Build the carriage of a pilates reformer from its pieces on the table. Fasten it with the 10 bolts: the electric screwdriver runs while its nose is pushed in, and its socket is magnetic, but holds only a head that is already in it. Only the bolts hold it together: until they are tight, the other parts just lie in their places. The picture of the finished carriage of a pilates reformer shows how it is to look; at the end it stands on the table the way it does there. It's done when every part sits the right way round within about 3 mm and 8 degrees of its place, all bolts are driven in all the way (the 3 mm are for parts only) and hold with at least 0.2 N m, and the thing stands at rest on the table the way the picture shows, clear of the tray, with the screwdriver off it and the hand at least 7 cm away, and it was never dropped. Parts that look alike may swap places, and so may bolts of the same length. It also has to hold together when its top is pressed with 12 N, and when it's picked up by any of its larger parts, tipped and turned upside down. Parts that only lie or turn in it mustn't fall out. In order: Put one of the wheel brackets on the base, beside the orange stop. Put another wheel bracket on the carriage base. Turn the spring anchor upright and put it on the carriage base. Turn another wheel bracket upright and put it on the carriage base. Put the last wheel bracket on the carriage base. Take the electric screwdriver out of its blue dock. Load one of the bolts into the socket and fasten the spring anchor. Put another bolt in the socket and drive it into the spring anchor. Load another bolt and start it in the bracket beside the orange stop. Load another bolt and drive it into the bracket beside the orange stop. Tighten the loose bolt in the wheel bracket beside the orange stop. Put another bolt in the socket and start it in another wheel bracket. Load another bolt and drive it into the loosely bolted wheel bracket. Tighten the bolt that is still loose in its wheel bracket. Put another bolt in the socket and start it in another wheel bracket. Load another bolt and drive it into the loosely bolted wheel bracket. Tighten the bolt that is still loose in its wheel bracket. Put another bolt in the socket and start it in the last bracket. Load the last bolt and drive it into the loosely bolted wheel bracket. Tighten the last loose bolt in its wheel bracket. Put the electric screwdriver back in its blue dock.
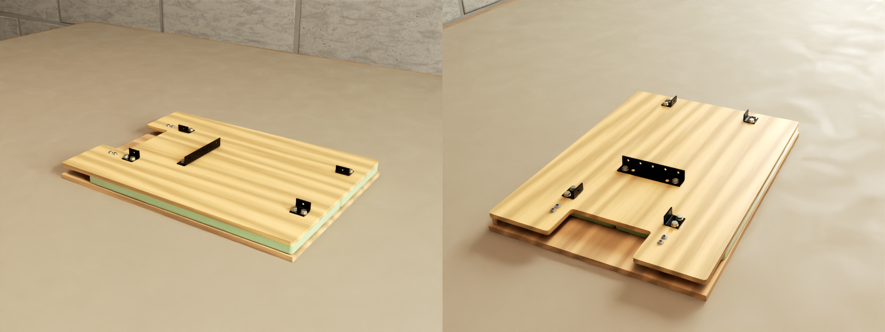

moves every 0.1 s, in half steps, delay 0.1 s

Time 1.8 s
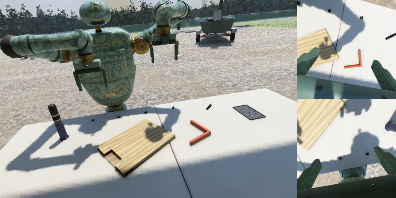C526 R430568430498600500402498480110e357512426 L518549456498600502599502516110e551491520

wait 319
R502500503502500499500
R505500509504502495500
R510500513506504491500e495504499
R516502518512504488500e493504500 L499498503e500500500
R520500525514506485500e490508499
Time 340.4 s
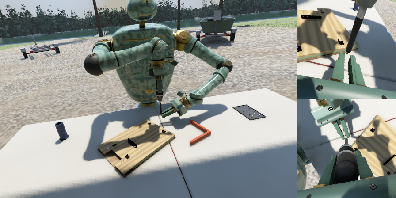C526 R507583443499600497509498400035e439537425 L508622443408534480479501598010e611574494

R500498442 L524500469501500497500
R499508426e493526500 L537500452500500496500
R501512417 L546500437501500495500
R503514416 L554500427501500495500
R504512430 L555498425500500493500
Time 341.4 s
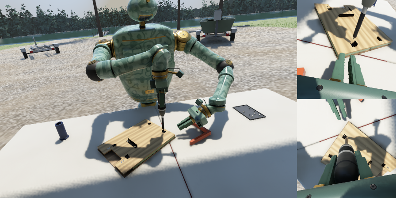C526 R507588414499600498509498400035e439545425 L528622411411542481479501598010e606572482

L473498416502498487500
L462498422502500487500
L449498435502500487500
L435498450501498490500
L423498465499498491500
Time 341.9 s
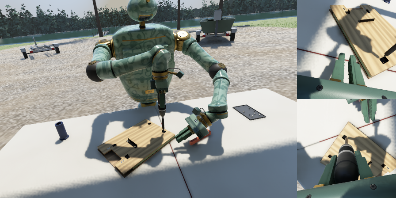C526 R507588414499600497509498400035e439545425 L520622390416551483480500598010e588570464

L412500478499498491500
L408498483500498493500
L406496484500500493500
L416500485500500493500
L427506488500498493500
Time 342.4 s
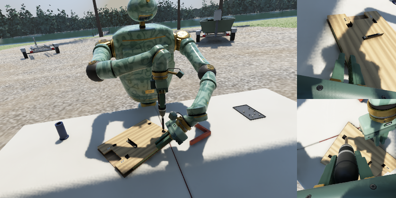C526 R507588414499600497509498400035e439545425 L497621383420557483480501598010e570568454

L448514492
L469518495
L487518498
L497516499
L500512500
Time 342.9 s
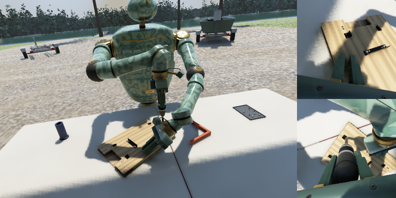C526 R507588414499600497509498400035e439545425 L485625381422560483479501598010e556568452

L498506501
hold
L500508500501500497500
hold
hold
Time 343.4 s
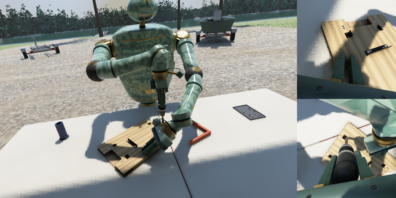C526 R507588414499600497509497400035e439545425 L484626380421559482479501598010e554568452

hold
hold
hold
hold
hold
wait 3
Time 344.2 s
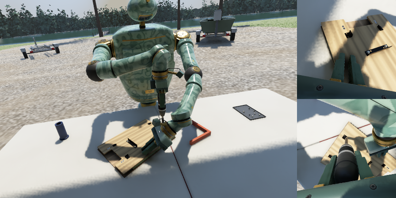C526 R507588414499600497509497400035e439545425 L484626380421559482479501598010e554568452

hold
hold
hold
hold
hold
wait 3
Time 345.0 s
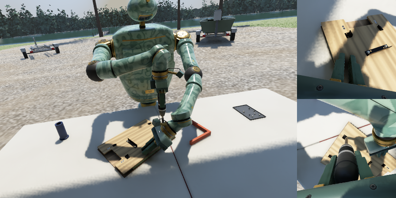C526 R507588414499600497509497400035e439545425 L484626380421559482479501598010e554568452

R500498500
R500502500
R500506500
R500510500
R500510500
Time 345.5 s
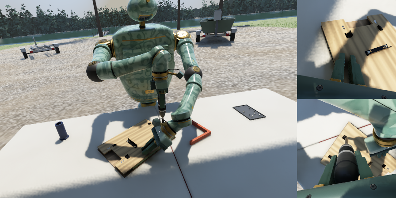C526 R507590414499600497509497400035e439546425 L484626380421559482479501598010e554568452

R500508500
R500504500
R500502500
R500502500
R500502500
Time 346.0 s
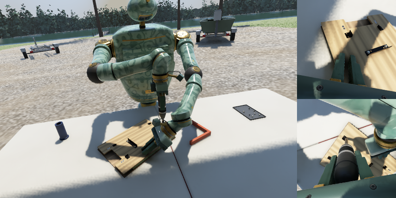C526 R507592414499600497509498400035e439548426 L484626380421559482479501598010e554568452

R500502500
hold
hold
R498498501
hold
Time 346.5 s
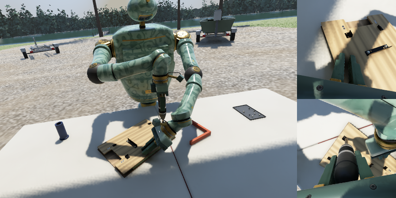C526 R507593414499600497509497400035e439548426 L484626380421559482479501598010e554568452

hold
hold
hold
hold
hold
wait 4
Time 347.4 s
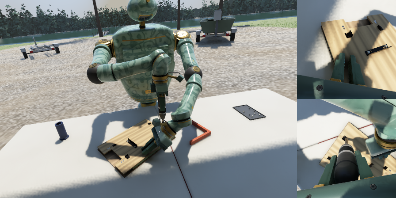C526 R507593414499600497509497400035e439549426 L484626380421559482479501598010e554568452

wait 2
R503498501
R503500501
R500502500
R498502501
R498504501
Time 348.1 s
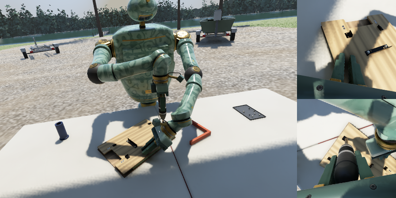C526 R508593414499600497509497400035e439549426 L484626380421559482479501598010e554568452

R500506500
R500508500
hold
R498506501
R500506500
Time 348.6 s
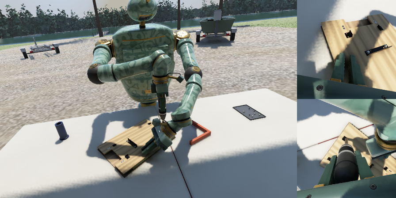C526 R508594414499600497509497400035e439549426 L484626380421559482479501598010e554568452

hold
hold
R498506501
hold
hold
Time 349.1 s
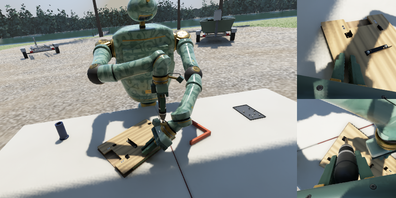C526 R508594414499600497509497400035e439549426 L484626380421559482479501598010e554568452

hold
R499506498
hold
R500504500
hold
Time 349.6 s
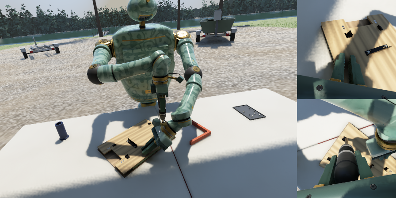C526 R507594414499600497509497400035e439549426 L484626380421559482479501598010e554568452

hold
hold
hold
R501506502
hold
hold
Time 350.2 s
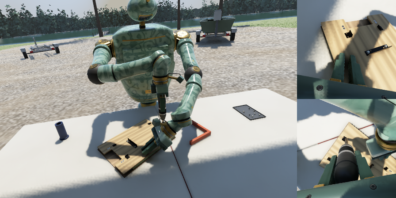C526 R508594414499600497509497400035e439549426 L484626380421559482479501598010e554568452

R500504500
hold
hold
hold
hold
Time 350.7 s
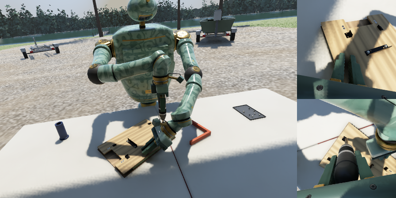C526 R508594414499600497509497400035e439549426 L484626380421559482479501598010e554568452

hold
hold
hold
hold
hold
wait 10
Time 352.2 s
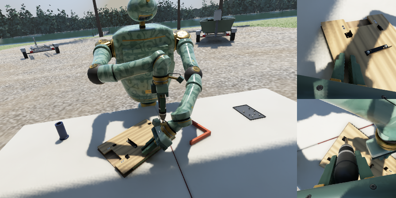C526 R508594414499600497509497400035e439549426 L484626380421559482479501598010e554568452

hold
hold
hold
hold
hold
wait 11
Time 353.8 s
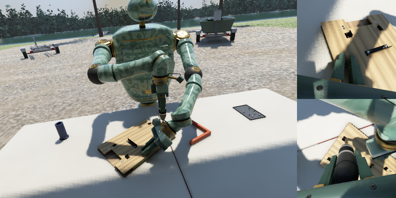C526 R508594414499600497509497400035e439549426 L484626380421559482479501598010e554568452

hold
hold
hold
hold
hold
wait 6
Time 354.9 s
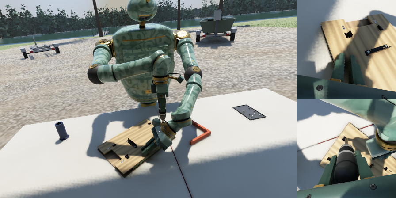C526 R508594414499600497509497400035e439549426 L484626380421559482479501598010e554568452

R501502502
R501496502
R498492501e498504501
R498484501 L504506502
R500474500
R501470502 L505500504
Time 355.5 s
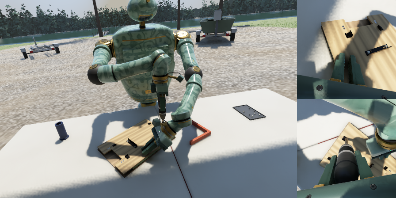C526 R508592414499600497509497400035e439549426 L484626380421559482479501598010e554568452

R501472502 L509492504
R498480501 L519478505
R498484501 L530468507500502500500e553480498
R500490500 L549468515501506497500
L565472519501510495500
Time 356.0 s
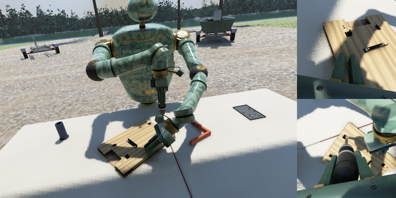C526 R507587414499600497509498400035e439544425 L488622381422560483479501598010e562566452

L578482521501518490500
L588494522503524486500
L594500520502528485500
L597502521501530483500
L600504519500532481500
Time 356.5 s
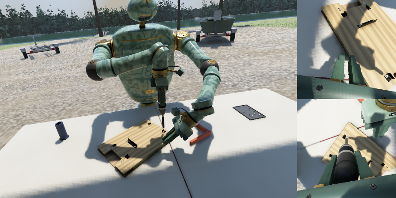C526 R508586414499600497509498400035e439544425 L510619386427568496496502600010e575561453

L602504518499532482500
L601504523499532482500
L599502529498532480500
L596500535496532481500
L595502541495532480500
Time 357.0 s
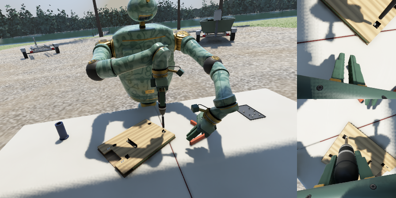C526 R508586414499600497509498400035e439544425 L537620391441579514525502597010e579557453

L595504545493532481500
L594504548494532483500
L592504547492532484500
L592504545490534483500
L591504546491534485500
